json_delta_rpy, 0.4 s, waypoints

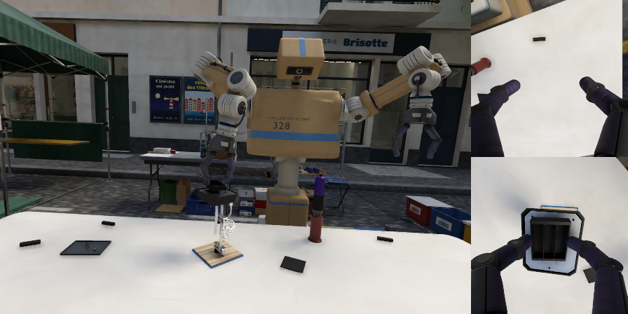R 443 -307 226, -2 -19 -98, -64 76 -13, 41, tips 0 -29 146, 0 29 146. L 352 341 333, 0 0 -100, 26 97 0, 77, tips 0 47 146, 0 -46 146. Base. Camera 1158 -224 409, -99 -3 -14, -4 100 4

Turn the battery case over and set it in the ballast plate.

{"right": {"position": {"x": 1.2, "y": 0.1, "z": -3.1}, "rotation": {"roll": -0.1, "pitch": -0.4, "yaw": 0.0}, "grip": 0.21, "thumb": {"thumb_x": 0.0, "thumb_y": 20.2, "thumb_z": -6.1}, "index": {"index_x": 0.0, "index_y": -28.6, "index_z": -9.4}}, "left": {"position": {"x": -0.1, "y": 0.1, "z": 0.0}, "rotation": {"roll": 0.1, "pitch": 0.0, "yaw": 0.0}, "thumb": {"thumb_x": 0.0, "thumb_y": 0.5, "thumb_z": -0.1}, "index": {"index_x": 0.0, "index_y": -0.9, "index_z": -0.1}}}
